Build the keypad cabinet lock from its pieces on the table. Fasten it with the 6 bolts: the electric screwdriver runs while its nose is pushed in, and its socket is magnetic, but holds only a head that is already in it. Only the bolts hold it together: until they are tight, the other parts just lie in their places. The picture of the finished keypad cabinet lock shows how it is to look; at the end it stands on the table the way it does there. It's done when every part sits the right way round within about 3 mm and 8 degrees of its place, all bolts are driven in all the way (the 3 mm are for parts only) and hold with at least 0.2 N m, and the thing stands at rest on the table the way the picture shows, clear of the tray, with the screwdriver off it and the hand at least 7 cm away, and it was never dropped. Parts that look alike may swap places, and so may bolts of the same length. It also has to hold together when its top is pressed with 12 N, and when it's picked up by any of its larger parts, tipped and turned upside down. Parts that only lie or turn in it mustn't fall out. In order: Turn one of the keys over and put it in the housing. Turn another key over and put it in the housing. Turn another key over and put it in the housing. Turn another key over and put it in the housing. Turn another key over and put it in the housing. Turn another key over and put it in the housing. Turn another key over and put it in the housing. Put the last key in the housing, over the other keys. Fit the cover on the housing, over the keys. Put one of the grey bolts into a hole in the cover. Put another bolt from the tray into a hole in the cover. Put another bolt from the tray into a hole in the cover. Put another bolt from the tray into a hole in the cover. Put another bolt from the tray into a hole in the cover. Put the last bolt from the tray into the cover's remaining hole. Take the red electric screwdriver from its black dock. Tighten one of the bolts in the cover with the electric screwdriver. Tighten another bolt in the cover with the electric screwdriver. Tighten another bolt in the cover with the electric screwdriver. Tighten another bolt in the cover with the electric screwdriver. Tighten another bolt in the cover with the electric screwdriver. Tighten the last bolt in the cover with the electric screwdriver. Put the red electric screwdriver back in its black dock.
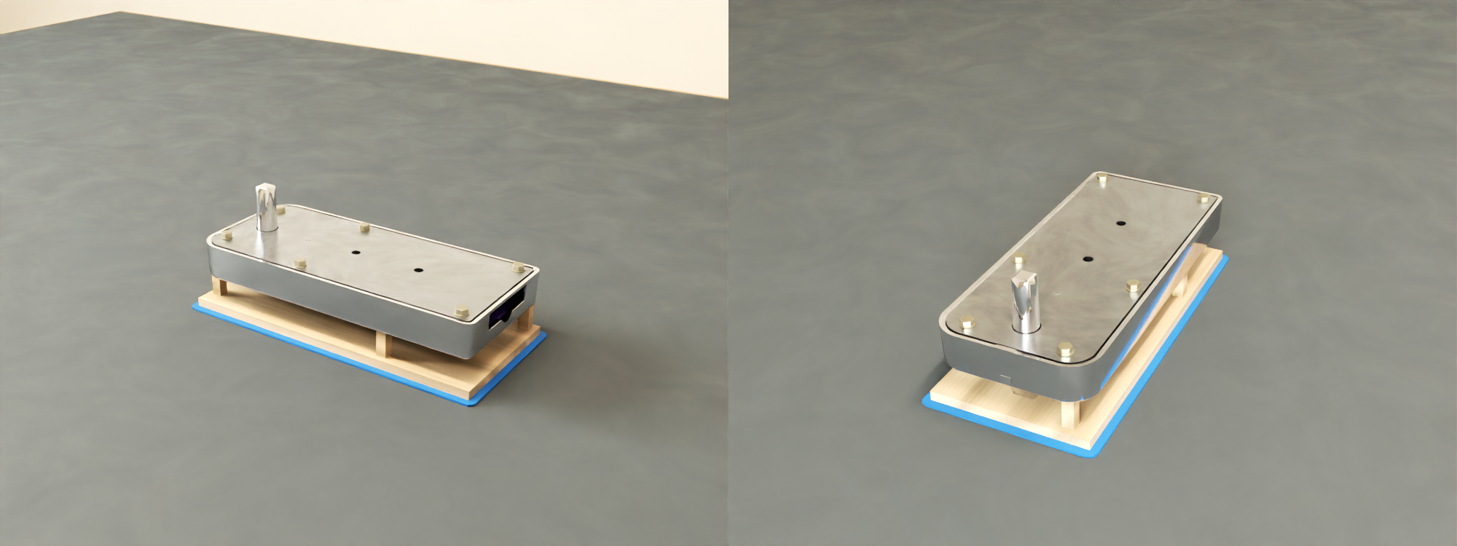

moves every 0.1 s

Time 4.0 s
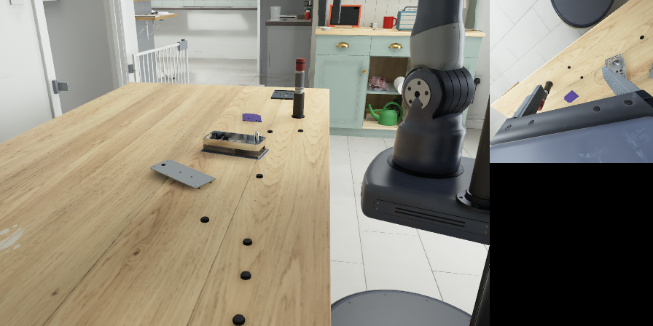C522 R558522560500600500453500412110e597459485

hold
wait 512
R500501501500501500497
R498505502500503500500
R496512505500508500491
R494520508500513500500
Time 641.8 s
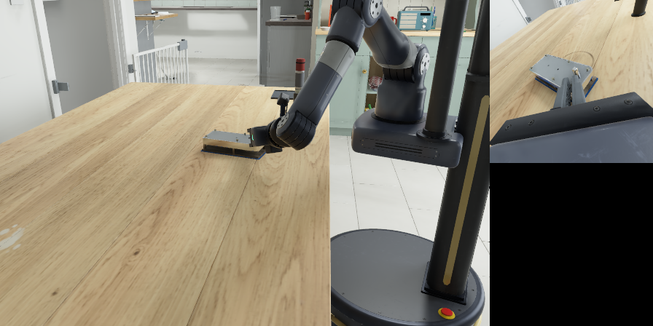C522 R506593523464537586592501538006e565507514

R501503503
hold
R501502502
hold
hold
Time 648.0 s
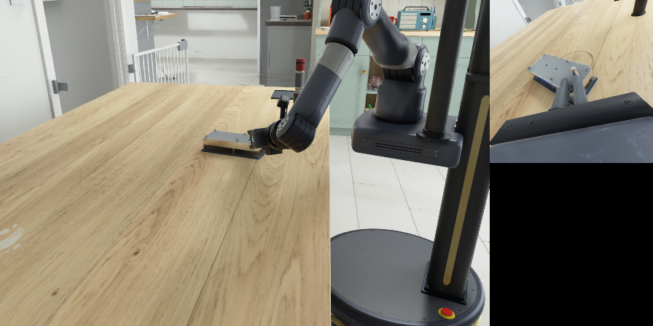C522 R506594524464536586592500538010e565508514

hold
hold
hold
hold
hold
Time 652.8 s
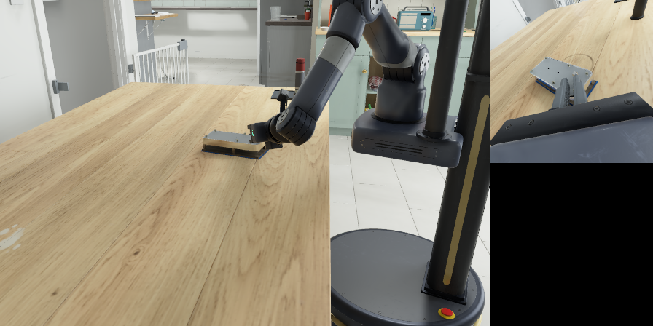C522 R506590524465537586592500538010e565505515

R502479504498503500504
R504477510496506500500
R507477517494510501506
R510478524491516501500
R513479530489520501506
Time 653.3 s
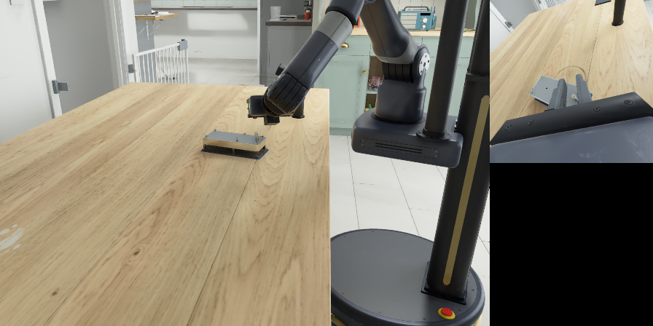C522 R510578533481547586598504519024e567495523

R515481535488521502500
R516481537487522503507
R516482538487523504500
R517483539487523505506
R517484539487523506500
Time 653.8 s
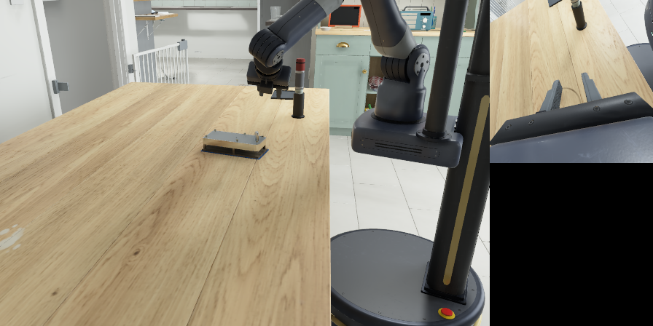C522 R518569553511567573596511476039e570480543

R517483540488523506507
R517483540488523507500
R517482540488524508507
R517482540488524508500
R518482540489524509504
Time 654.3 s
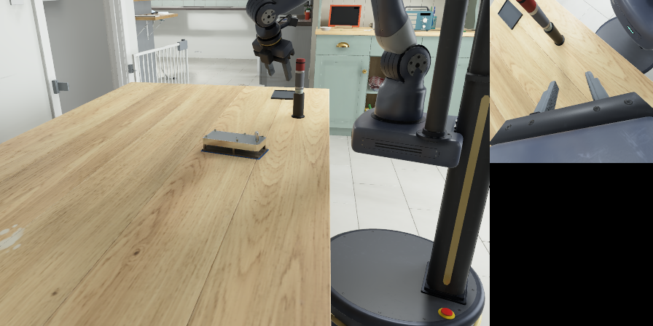C522 R527559575527584547574512434057e581468563

R518483540490523510500
R517483541490523511500
R517483542490524511500
R518484543491524511500
R517487543492523512500
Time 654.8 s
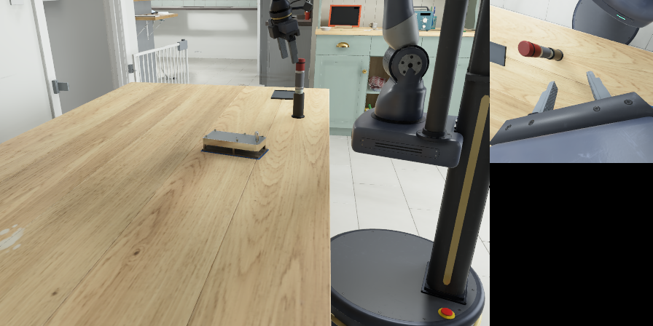C522 R536551597523596518536509407057e598461576

R518489544492524512505
R519491542493523513500
R518493540495522513500
R516496533497519511500
R512499526498514508500
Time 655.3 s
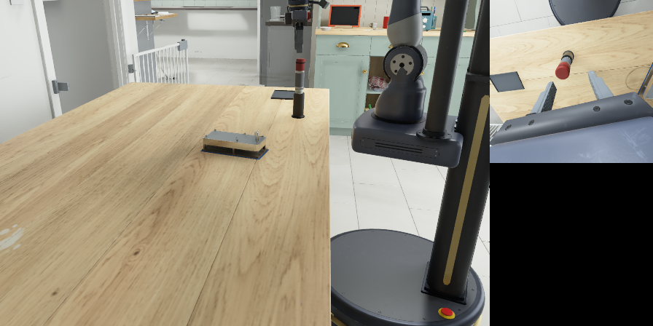C522 R545548618504600501495501400062e611459578

R507501516499509505500
R503502509500504503500
R502502503500501501503
R501500501
R500500500500500500494
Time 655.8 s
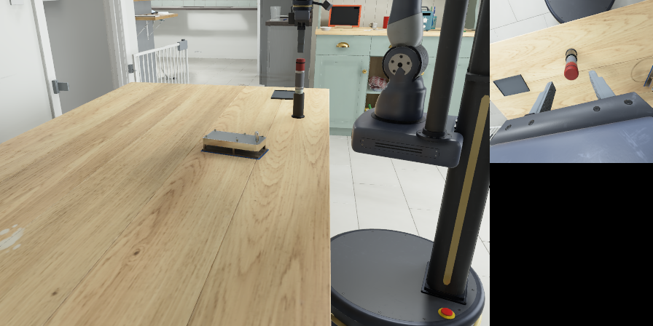C522 R546548621500600500489500401065e612459578

R500500500
hold
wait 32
R501500500500500500497
R501502500
R501506500500500500492
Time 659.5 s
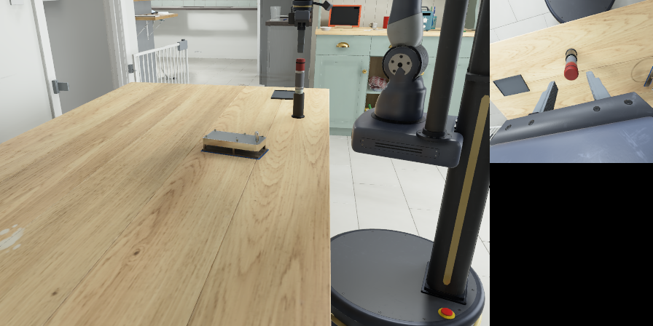C522 R546549621500600500489500401056e612459578

R501514500
R501521500500500500497
R501526500
R501528500
R501529500
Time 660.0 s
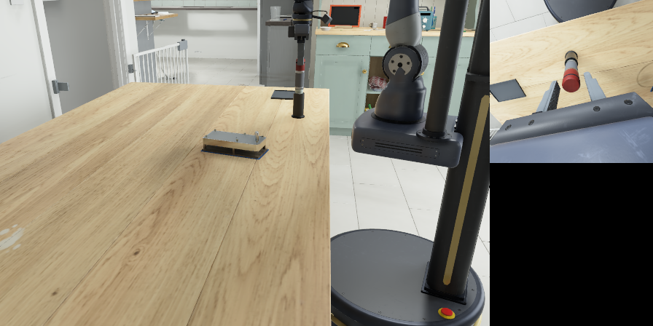C522 R546560621500600500489500401048e608460581

R500527500500500500497
R500522500500500500507
R500516500
R500510500
R501505500
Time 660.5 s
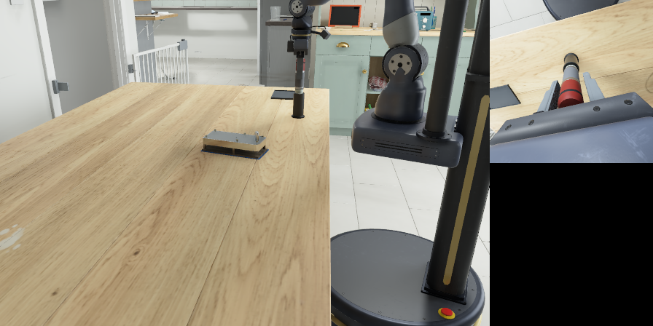C522 R546571621501600500489500401045e602461585

R501502500
hold
hold
R500499500500500500460
R500499500500500500460
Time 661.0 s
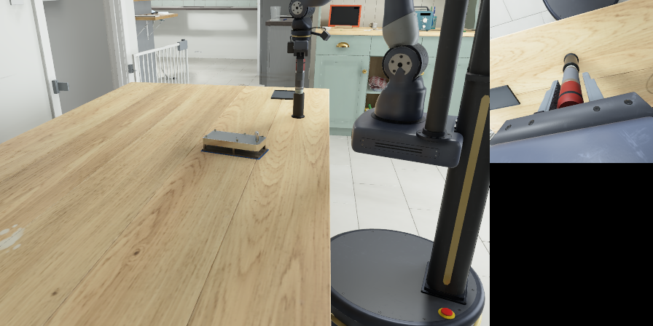C522 R546572621500600500489500401039e602461585

R501500500500500500460
R501500501500500500466
hold
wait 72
R501499500
R501496500
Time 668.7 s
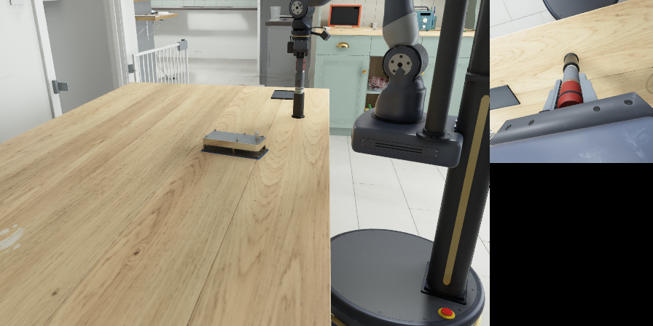C522 R546572621500600500489500401031e602461585

R501490500
R500483500
R500477500
R500473500
R501471500
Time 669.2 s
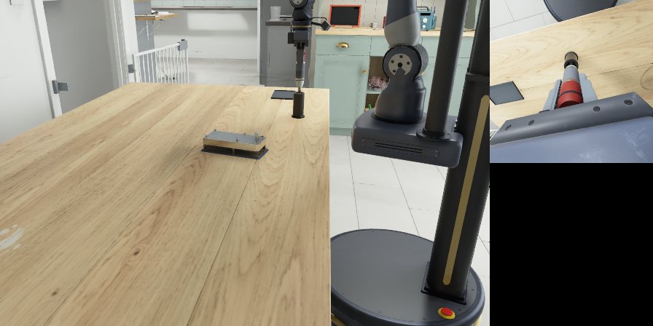C522 R546563621501600500489500401031e607460582

R501470500
R499472497
R496477492
R493483483
R489488473
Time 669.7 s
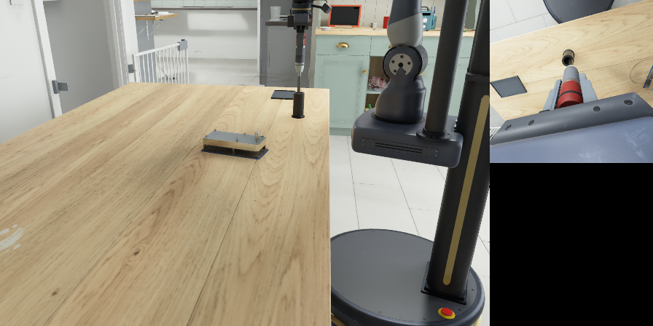C522 R545550617501600500489500401031e612459578

R486492465
R483496460
R482498456
R481499454
R482499455
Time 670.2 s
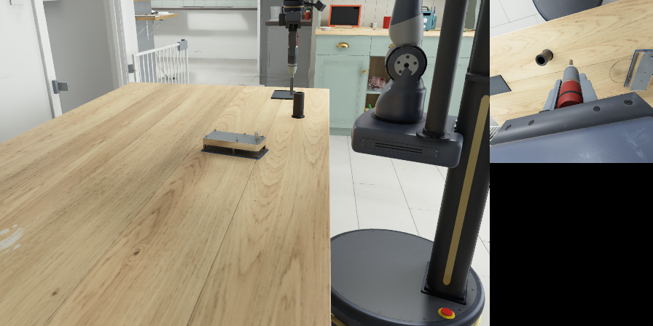C522 R536548595501600501489501401031e612459575

R482500456
R482500456
R482499455
R482499454
R481499456
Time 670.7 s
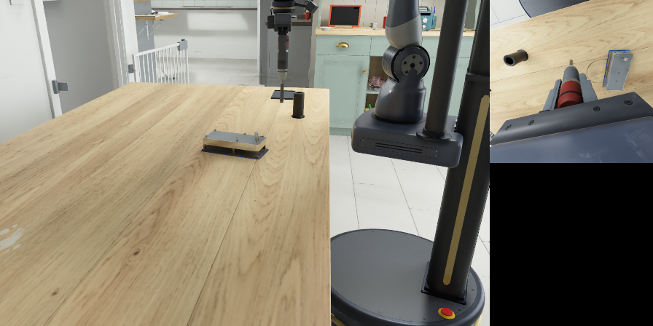C522 R526548570501600501489501401031e605460573

R481500456
R482500455
R482501455
R482503456
R484507460
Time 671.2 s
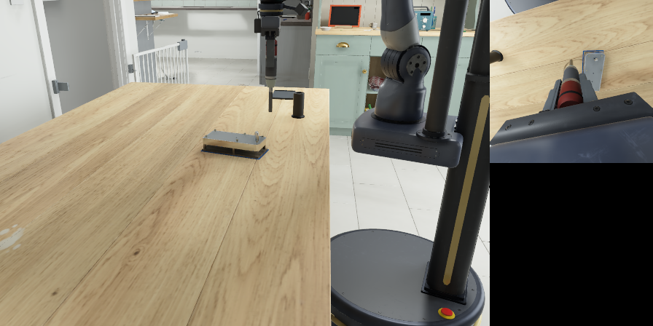C522 R516549546501600500489501401031e593463566

R486511466
R489514473
R493515483
R496513492
R499508497
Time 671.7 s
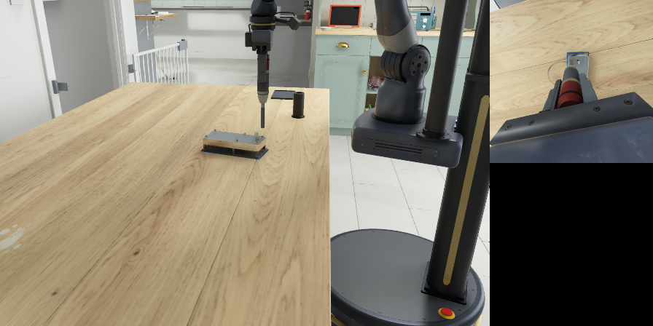C522 R511556533500600500489500401031e584467560

R500504499
hold
R501500501
hold
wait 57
R501500501
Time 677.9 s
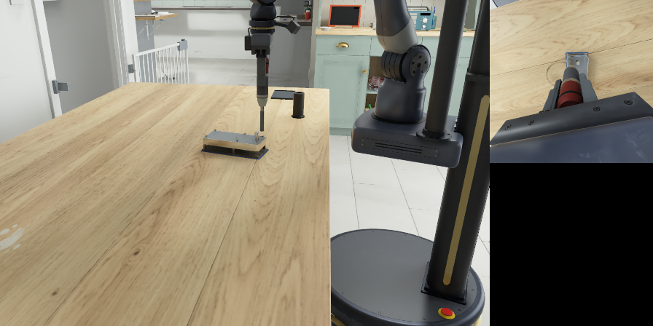C522 R510558533500600500489500401031e584467560

R502501501
R502502501
R502502501
R501502501
R501501501
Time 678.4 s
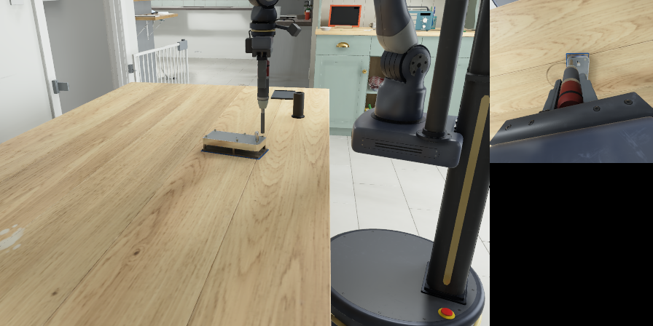C522 R511560533500600500489500401031e584467560

R501501501
hold
hold
R501499500
hold
R502500501
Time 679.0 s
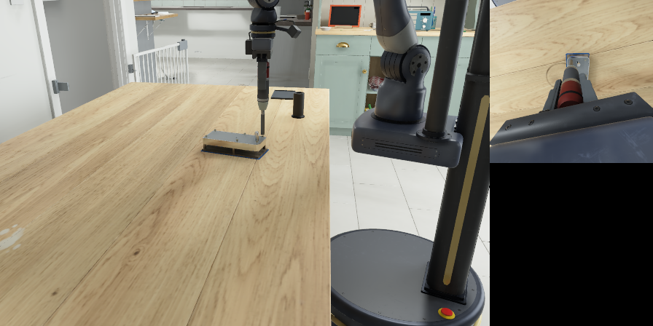C522 R511561533500600500489500401031e583467560

hold
hold
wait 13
R501501500
R501506500
R501509501
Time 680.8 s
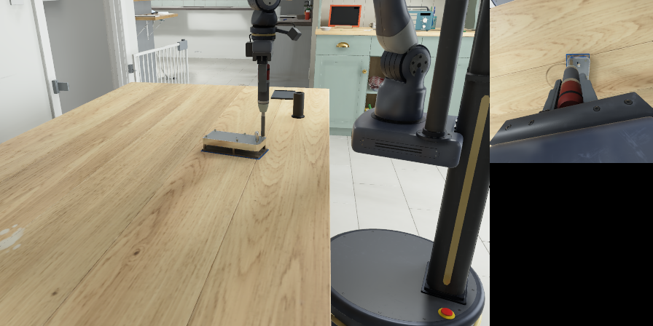C522 R511562533500600500489500401031e583467560

R501510501
R501509501
R501507501
hold
hold
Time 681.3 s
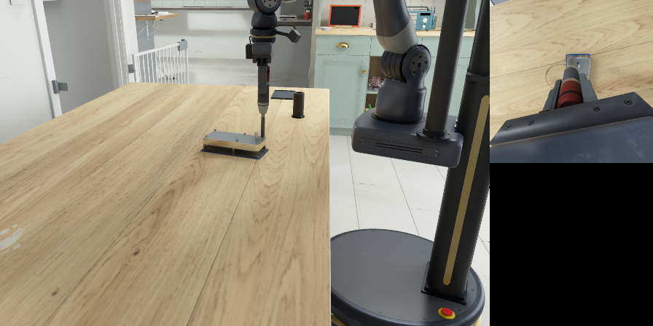C522 R511563533500600500489500401031e582468560

R501506501
hold
hold
hold
hold
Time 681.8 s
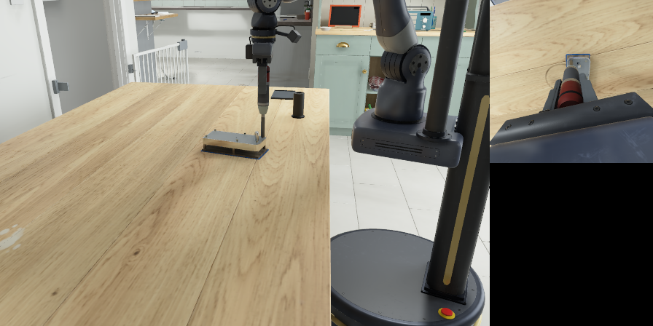C522 R511563533500600500489500401031e582468560

R501506501
hold
hold
R501506501
hold
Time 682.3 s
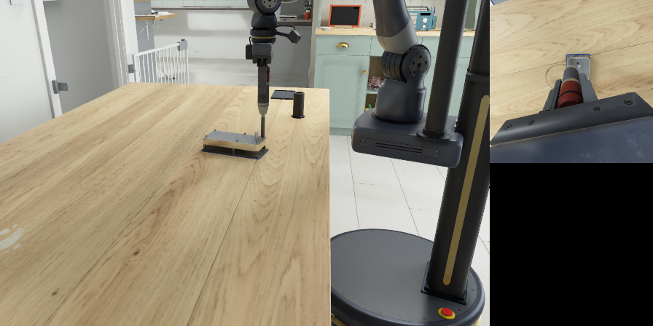C522 R511564533500600500489500401031e582468560

hold
R501506501
hold
hold
R501506501
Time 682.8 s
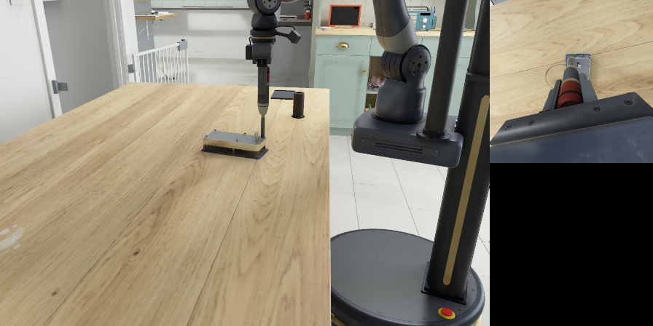C522 R511564533500600500489500401031e582468560

hold
R501506501
hold
R501506501
hold
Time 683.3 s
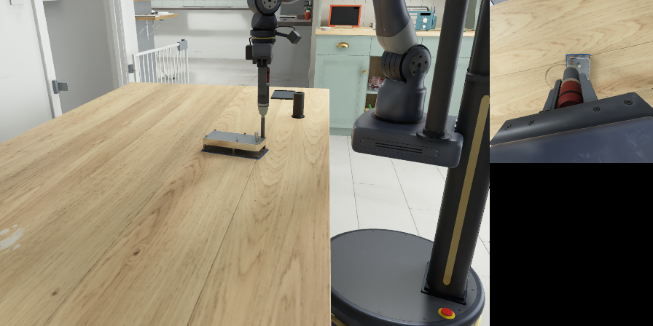C522 R511564533500600500489500401031e582468560

R501506501
hold
R501506501
hold
R501506501
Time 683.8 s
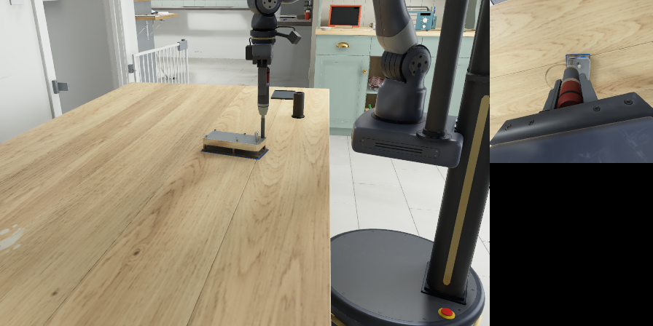C522 R511564533500600500489500401031e582468560

hold
hold
R501507501
hold
R501506501
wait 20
R501504501
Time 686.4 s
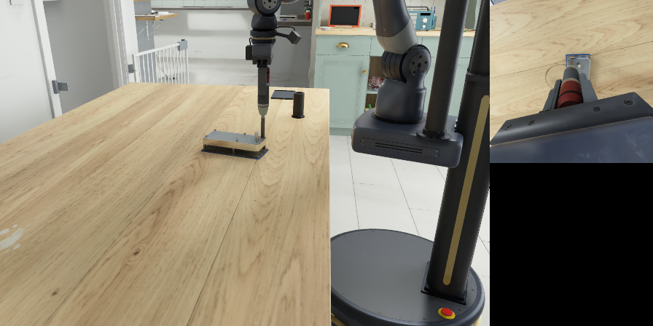C522 R511564533500600500489500401031e582468560

R501501501
R500495501
R498489502
R494483504
R489478507
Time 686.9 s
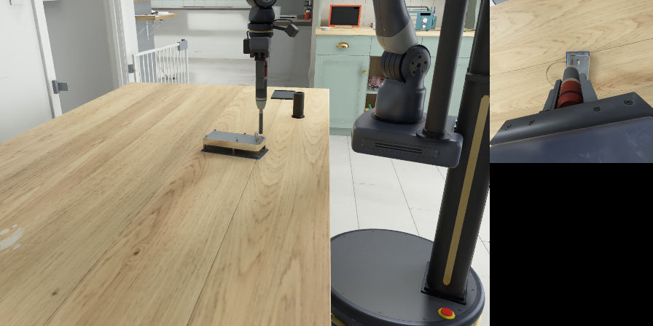C522 R509559534500600500489500401031e583468560

R484482510
R480489512
R480496512
R484502510
R490504506
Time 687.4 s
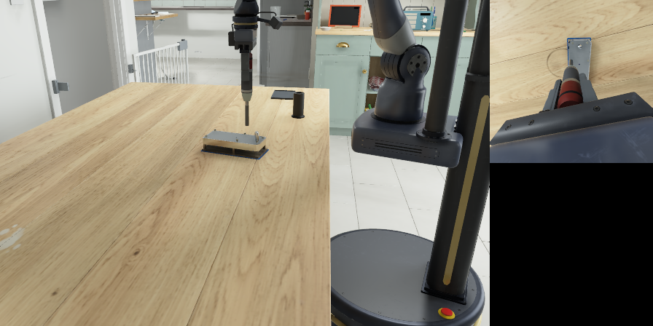C522 R499556539501600500489500401031e577470561

R495504504
hold
hold
R501499500
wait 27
R501500500
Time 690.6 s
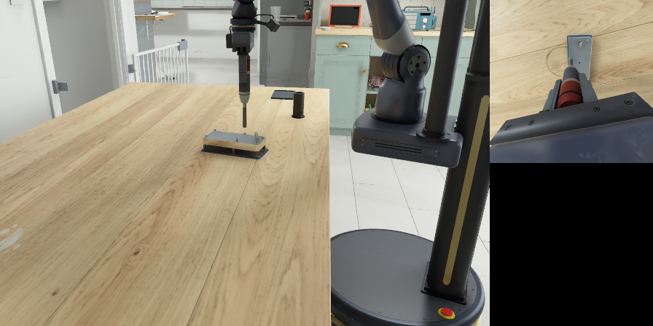C522 R498557539500600500489500401031e575471561

R501502500
R502504501
R502503501
R501502501
R501501500
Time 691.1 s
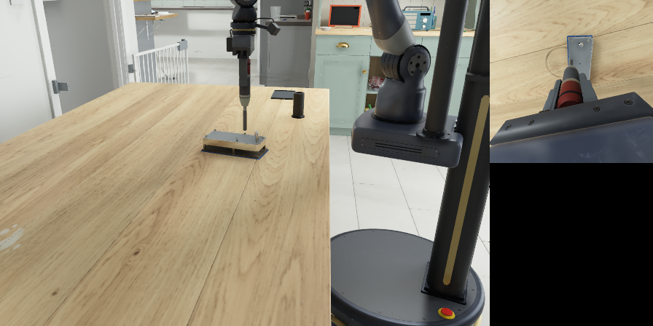C522 R498560539500600500489500401031e575471561

R501500500
R501499500
R501500501
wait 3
R501499500
hold
hold
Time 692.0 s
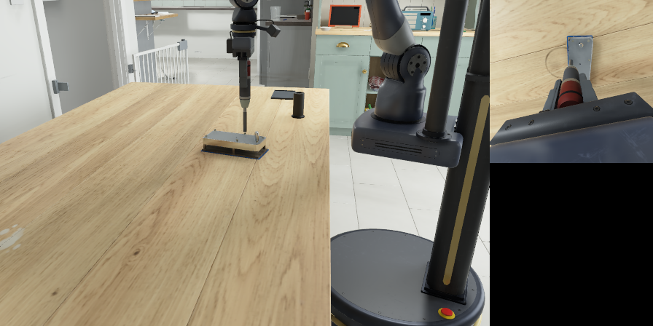C522 R498560539500600500489500401031e575472561

hold
R501498501
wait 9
R501502501
R501506501
R501509500
R502509500
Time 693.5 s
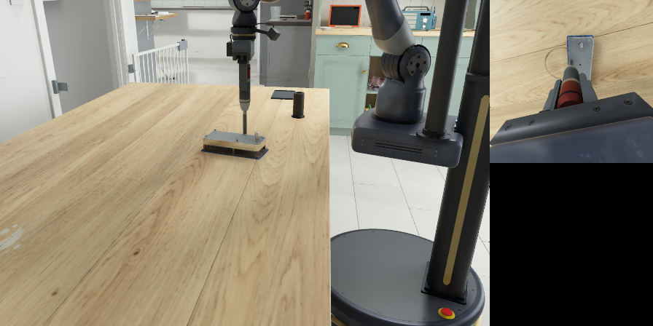C522 R498563539500600500489500401031e574472561

R501510500
hold
hold
R501507501500500501500
hold
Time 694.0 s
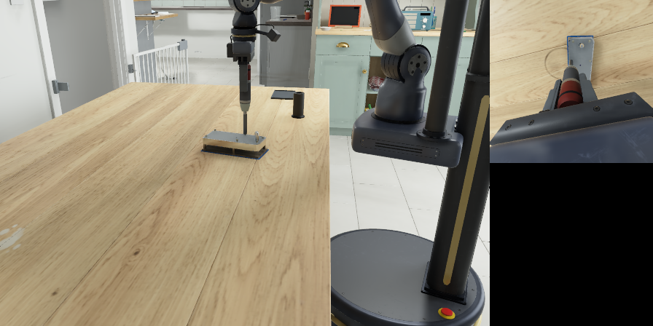C522 R499563539500600500489500401031e574472561

hold
R500506501
hold
hold
hold
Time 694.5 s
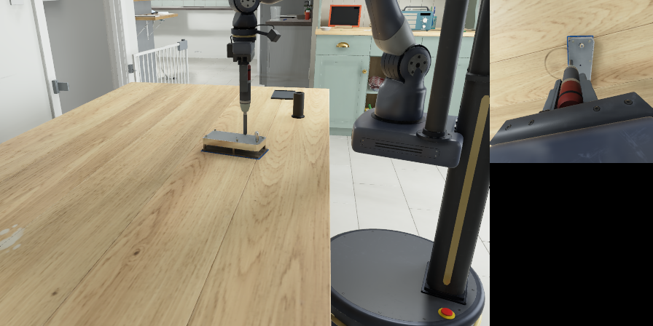C522 R499563539500600500489500401031e574472561

R500506501
hold
hold
R501506501
hold
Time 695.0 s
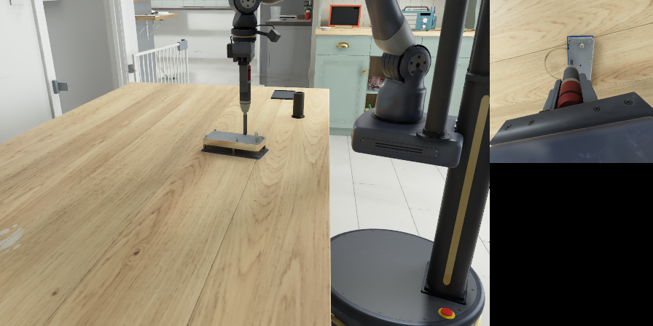C522 R499564539500600500489500401031e574472561

R500506500
hold
R500507501
hold
hold
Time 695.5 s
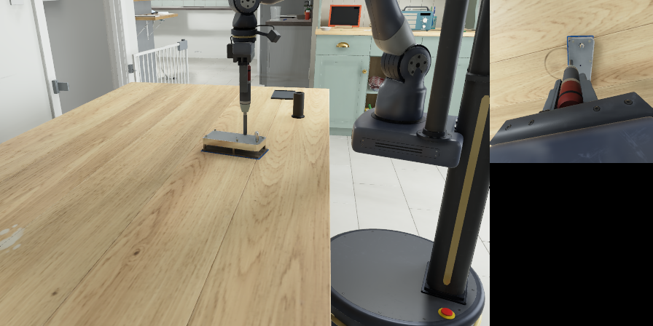C522 R499564539500600500489500401031e573472561

hold
hold
hold
hold
hold
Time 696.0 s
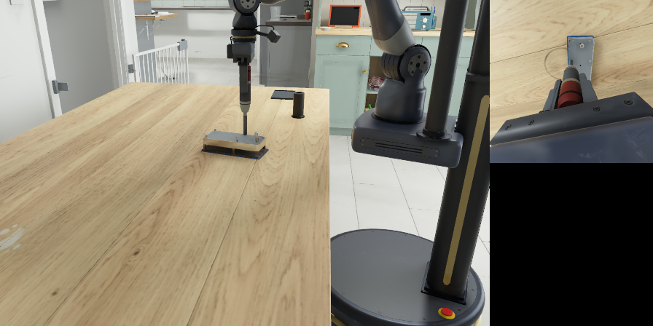C522 R499564539500600500489500401031e573472561

hold
hold
hold
R501507501
hold
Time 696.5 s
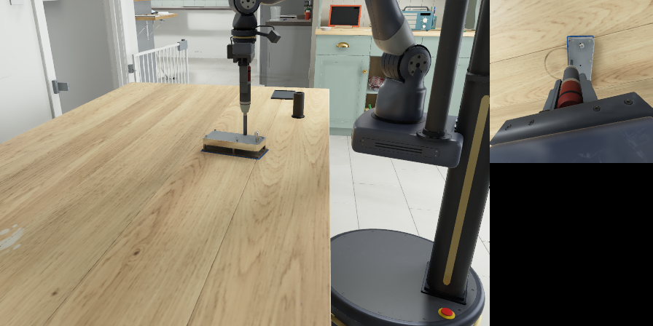C522 R499564539500600500490500401031e573472561

hold
R500506500
hold
hold
R500507501
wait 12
